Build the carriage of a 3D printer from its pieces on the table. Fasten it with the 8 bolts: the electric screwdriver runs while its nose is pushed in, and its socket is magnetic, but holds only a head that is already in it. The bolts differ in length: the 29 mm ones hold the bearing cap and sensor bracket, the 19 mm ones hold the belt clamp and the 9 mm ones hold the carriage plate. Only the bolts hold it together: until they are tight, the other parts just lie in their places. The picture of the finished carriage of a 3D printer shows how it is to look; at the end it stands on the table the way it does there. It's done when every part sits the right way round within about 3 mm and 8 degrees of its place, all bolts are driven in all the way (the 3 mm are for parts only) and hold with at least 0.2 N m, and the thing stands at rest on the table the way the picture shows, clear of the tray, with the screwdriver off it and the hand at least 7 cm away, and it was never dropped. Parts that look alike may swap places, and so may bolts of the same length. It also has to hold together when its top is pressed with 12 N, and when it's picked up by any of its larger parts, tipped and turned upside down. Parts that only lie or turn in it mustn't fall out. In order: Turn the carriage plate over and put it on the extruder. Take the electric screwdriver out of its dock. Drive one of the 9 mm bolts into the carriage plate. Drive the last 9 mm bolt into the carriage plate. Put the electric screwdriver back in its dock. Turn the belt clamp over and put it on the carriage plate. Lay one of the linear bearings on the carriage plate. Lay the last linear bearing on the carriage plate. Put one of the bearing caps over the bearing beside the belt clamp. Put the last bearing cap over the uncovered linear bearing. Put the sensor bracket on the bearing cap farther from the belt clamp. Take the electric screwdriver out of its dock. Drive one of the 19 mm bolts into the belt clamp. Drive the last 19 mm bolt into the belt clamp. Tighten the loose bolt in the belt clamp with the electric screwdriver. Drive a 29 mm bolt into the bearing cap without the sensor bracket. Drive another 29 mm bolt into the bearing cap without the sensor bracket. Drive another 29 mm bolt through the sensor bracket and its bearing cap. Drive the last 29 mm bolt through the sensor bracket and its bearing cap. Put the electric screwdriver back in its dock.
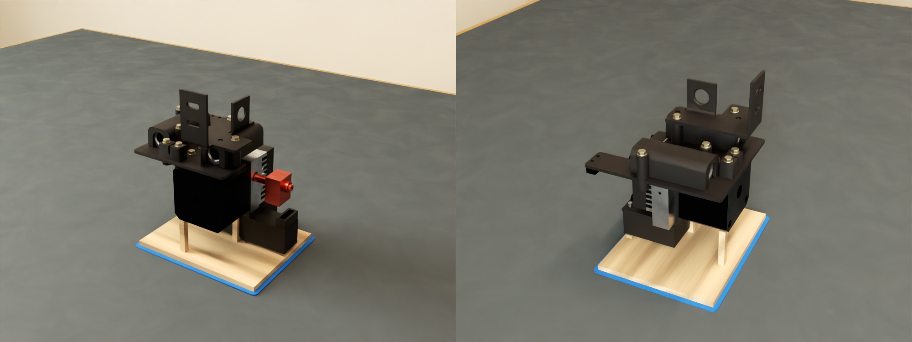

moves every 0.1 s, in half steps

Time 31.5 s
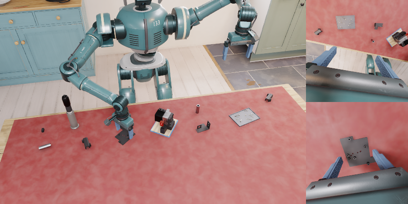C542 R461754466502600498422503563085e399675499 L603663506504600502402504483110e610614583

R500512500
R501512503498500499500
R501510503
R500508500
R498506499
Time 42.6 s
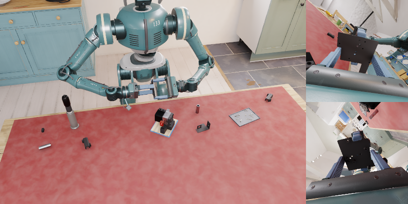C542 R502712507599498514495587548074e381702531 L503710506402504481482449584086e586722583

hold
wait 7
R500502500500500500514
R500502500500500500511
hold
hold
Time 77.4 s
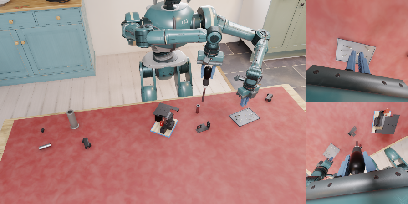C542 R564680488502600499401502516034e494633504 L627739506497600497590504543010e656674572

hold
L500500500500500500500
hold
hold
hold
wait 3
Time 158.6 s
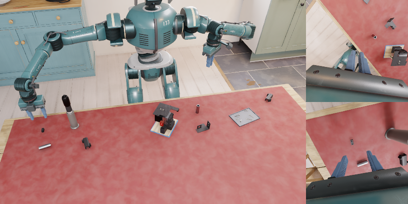C542 R355732472498600501597502523054e372658543 L580690530501600505435504424011e634664574

R493592496498498499500
R494582498
R496560499
R496536499e508504484
R498514499
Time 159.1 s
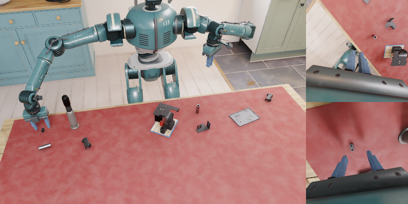C542 R354749472498600501597502524054e375662537 L580690530501600505435505424011e634664574

R500502500
hold
hold
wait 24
R500500500499498502489
R494504506494500500500
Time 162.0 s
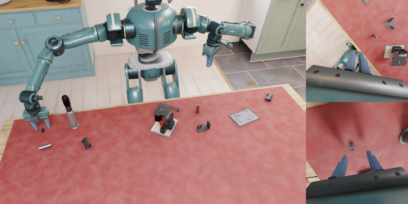C542 R354749472497600500597503525048e375661537 L580690530501600505435505424011e634664574

R487510514484504497475
R483514519476508496500
R486516516470508494487
R490518509474506495500
R492520504480504495500
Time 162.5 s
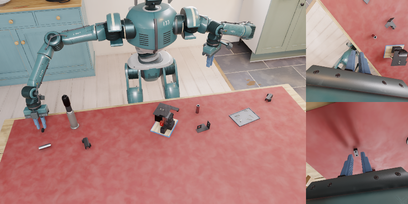C542 R351753475501598478598503518022e370661548 L580690530501600505435504424011e634664574

R496522499488502498500
R497522497
R499514496
hold
hold
R500500500500500500478
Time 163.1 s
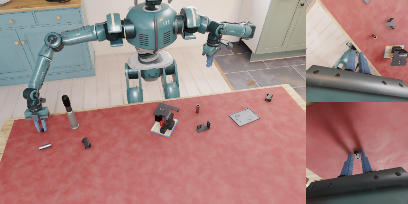C542 R350757475501597475598504517022e371661547 L580690530501600505435505424011e634664574

R500500500
hold
hold
hold
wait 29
R500498500
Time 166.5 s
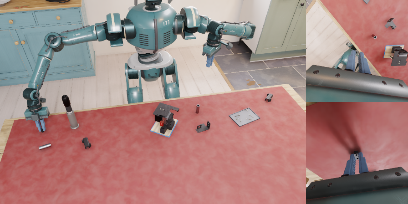C542 R350757475501597475598503517011e371661547 L580690530501600505435505424011e634664574

R500482500 L492494497499500502500
R500462500 L483490494499502504503
R500444500 L469490485494506511500e497498484
R502432501e491488533 L457494477488512521504
R508418501503502499500 L451504475483518530500
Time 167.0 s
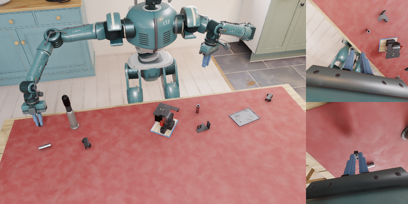C542 R350743475501597475598503517011e369658553 L572688527490599500430492429018e633664571

R514406503505502498500 L451512475481520536503
R524398504506504494500 L454516474479522537500
R535402508509506492500 L458520475479522537503
R545404509513508492500 L457522477478522539500
R555410512517508489500 L458524479478522539504
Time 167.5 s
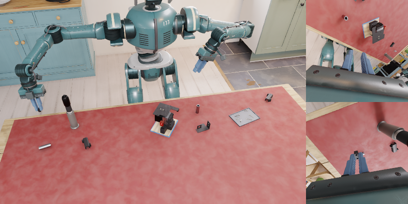C542 R359717477505598483599497512011e368657561 L561694520455588487427456448027e635666582

R564416516517510487500 L460524482478522539500
R572420518520512486500 L461526485478522539503
R580428519522514484500 L461526485479522537500
R589434518525514481500 L461526485479522537503
R593440519525514481500 L461524485478520539500e496524494
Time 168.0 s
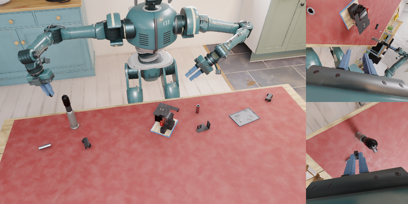C542 R379696482518598500598482498011e368656558 L550701516425564485441424474033e635668588

R596446522525516481500 L461526485478520539504
R600450524528518480500 L458526486479520537500
R603454520529518478500 L458526488479522537503
R605460521529516478500 L453526488479522537500
R607466522529516478500 L448528491480520533500
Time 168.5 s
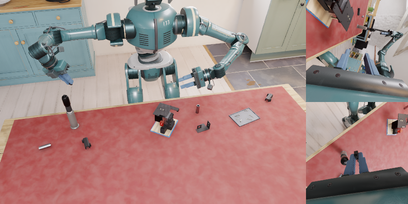C542 R406683488536591519592469476011e370655551 L538709511405531492469405500040e630684582

R610470525529518478500 L446524492485516526500
R608474524529518478500 L449518493490510518500
R611478523529518476500 L456512498495506509500
R613480522531520477500e506494481 L465508498497502503504e487516483
R613484522531520479500 L473504497
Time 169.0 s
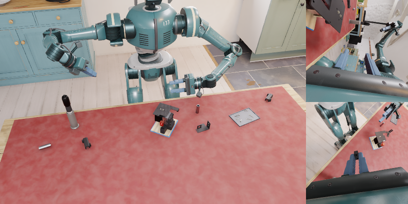C542 R435677494556575534579463452011e371655545 L526713510402519497481402509044e622698575

R613488522529520478500 L479502499500500500497
R612498524529518478500 L487502500
R611502521529520476500
R612508519529520478500 L500500500
R610512519529520478500
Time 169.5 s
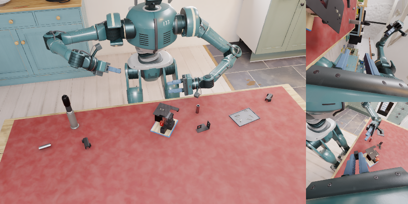C542 R464677499575554540562465430011e373656540 L524714510402519497481402509042e621700574

R608518518526518479500e512504470
R607524515526518479500
R602532516525518481500
R598542517525518481500
R592550515523518482500e528528457
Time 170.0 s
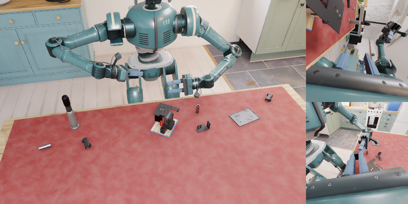C542 R491685504588530537545474415011e378659530 L524714510402519497481402509042e621699574

R590558514522516484500
R583568511519514487500
R572578512517512489500
R558588509511510491500
R551592507508508494500
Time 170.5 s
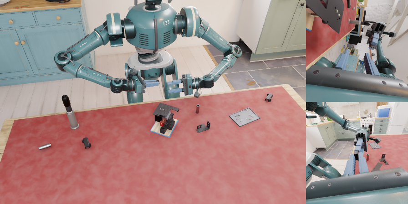C542 R510705507594515532534484407011e388673519 L524714510402519497481402509042e621699574

R535582503505506498500
R520564503
R508536503500502500500
R502514501
hold
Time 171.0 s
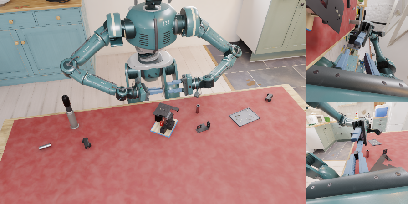C542 R514716507594514530532485406011e393683518 L524714510402519497481402509042e621699574

hold
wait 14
L498500499500498500495
L487502500
L475506498501500498492
L470506496
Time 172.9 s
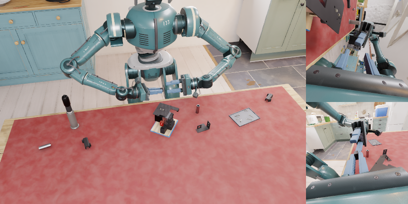C542 R514716507594514530532485406011e393683518 L522714510402519497480402508041e620700573

L472506497
L475506498
L480502497
L488502498
hold
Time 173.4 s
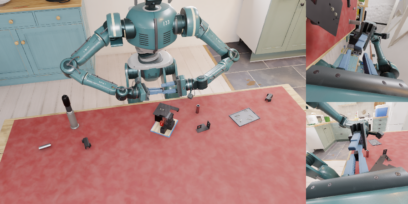C542 R514716507594514530532485406011e393683518 L516715509402520497480402508034e617703569

hold
L502500501498498499466
hold
L500500500500500500500
hold
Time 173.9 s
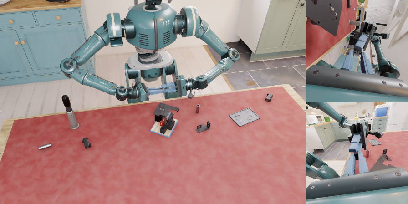C542 R514716507594514530532485406011e393683518 L516715509402520496480402509022e617703570

L500500500
hold
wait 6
R500500500500500500515
R500500500500500500511
hold
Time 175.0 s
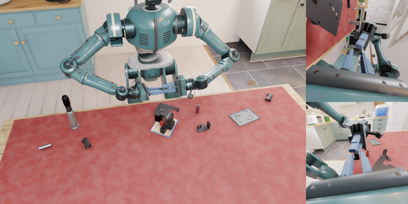C542 R514716507594514530532485406022e393683518 L516715509402520496480402508022e617703570

hold
R496498499
R489498496
R481498494
R479498495
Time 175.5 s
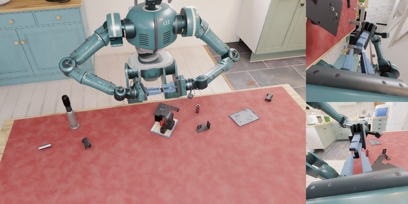C542 R511716507594514530532485406022e392682519 L516715509402520496480402508022e617703570

R482498496
R492498497
hold
hold
R500500500
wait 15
R489486501497498503500
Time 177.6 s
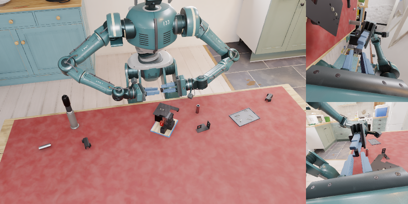C542 R509716506594514530532485406022e390681520 L516715509402520496480402508022e617703570

R476466502496498507500
R454448503488494521500
R432440506480488540500e456406525
R418440506474486552500
R411448506470484562500
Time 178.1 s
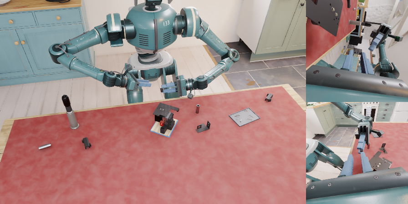C542 R495703507585542532543482412022e381662525 L516715509402520496480402508022e618703570

R408456502467484565500
R403462501466482569500 L500500500
R398466501465482571500
R394470500465482571500
R387476497465482571500
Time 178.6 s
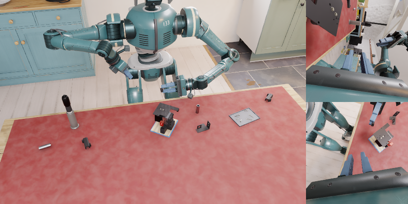C542 R469692508538590520565490425022e378648531 L516715509402520496480402508022e618703570

R380486497467482567500
R394500500474486552500
R422514501485492531500
R455516502495496515500
R481508500
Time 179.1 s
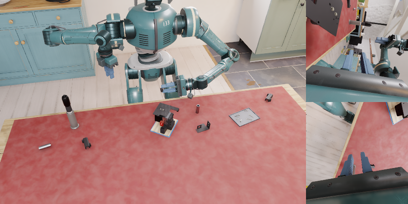C542 R446693508500600503574502433022e375648537 L516715509402520496480402508022e618703570

R496502501
hold
hold
hold
L497500497497504497500
L491498489489516488500
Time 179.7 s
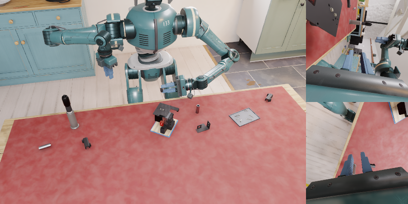C542 R445693508499600503574503433022e375648537 L515715509402522499478403511022e617703569

L486498480480530478500
L486500480470542471500
L489502483464550464500e467464400
L493504485463554460500
L494504485463554460500
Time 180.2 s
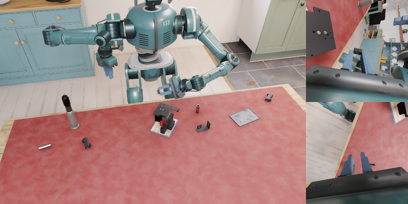C542 R445693508499600503574503433022e375648537 L510714503420553527465422551022e610696546

L497506484461554459500
L499506483460556461500
L501504484462554462500
L502504482462554462500
L503504480460554461500e442438442
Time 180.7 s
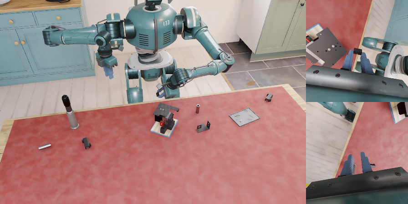C542 R445693508499600503574503433022e375648537 L508714500462587532480459589022e595683525

L503506478460554461500
L503504478460554461500
L501504477461556459500
L500504475461556459500
L500506475462552462500
